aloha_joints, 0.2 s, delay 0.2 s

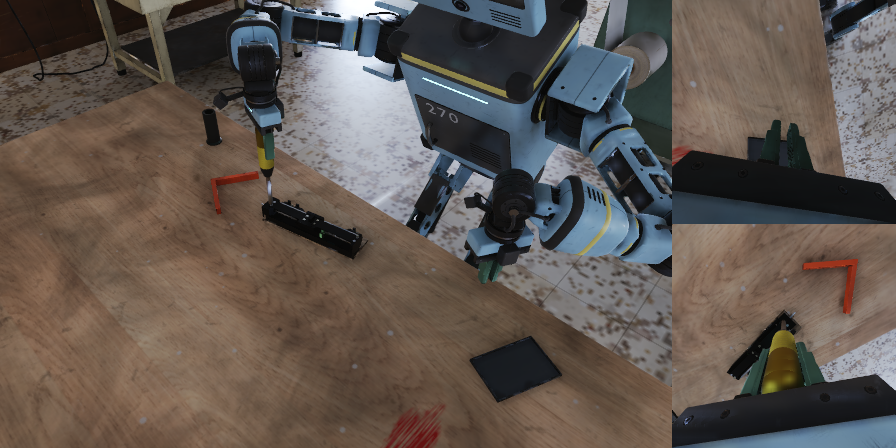R joints 132 50 -92 102 -80 96 74, 511 -265 218, 0 0 -100, -37 -93 0, 35. L joints 90 59 -57 125 82 -104 119, 417 276 122, -1 0 -100, -85 53 0, 11. Torso joints 369. Base. Camera 1111 494 879, -54 -49 -68, -67 74 1
[1.573, 1.027, -0.991, 2.188, 1.431, -1.818, 2.083, 0.10, 2.312, 0.880, -1.607, 1.788, -1.404, 1.672, 1.296, 0.31, 0.369, 0.000, 0.000, 0.000]

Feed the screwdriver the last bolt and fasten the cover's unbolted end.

[1.574, 1.026, -0.992, 2.188, 1.431, -1.819, 2.083, 0.10, 2.311, 0.882, -1.609, 1.796, -1.408, 1.673, 1.300, 0.23, 0.369, 0.000, 0.000, 0.000]
